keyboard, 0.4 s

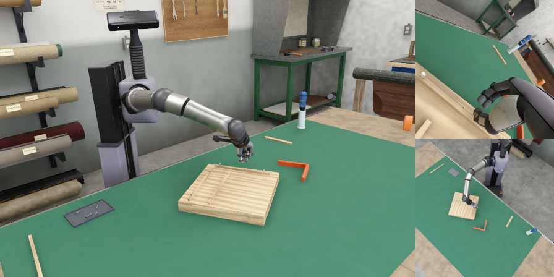R 118 571 1190, -1 100 4, 50 -3 87, 10, tips 14 33 100, 19 56 104, 5 56 103, -8 34 53. Base. Camera 654, -2 37 93, 100 4 0

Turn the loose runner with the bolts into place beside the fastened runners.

> a2 f5 w1 i1 q2 x10 thumb -1 -6 3 index 0 -2 1 middle 0 -3 1
